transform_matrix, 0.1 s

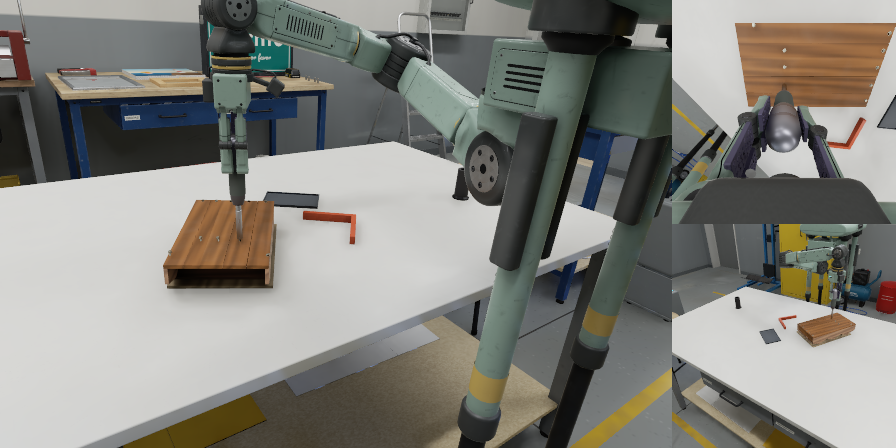R 580 289 225, -1 -1 -100, 88 -48 0, 33. Base. Camera -174 598 460, 75 -53 -40, -56 -83 5
matrix: 0.483 0.876 -0.007 0.580 0.876 -0.483 -0.010 0.289 -0.012 -0.001 -1.000 0.225; gripper: 0.033
base: 0.000 0.000 0.000

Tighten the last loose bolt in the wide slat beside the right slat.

matrix: 0.483 0.876 -0.006 0.580 0.876 -0.483 -0.011 0.288 -0.012 0.000 -1.000 0.225; gripper: 0.015
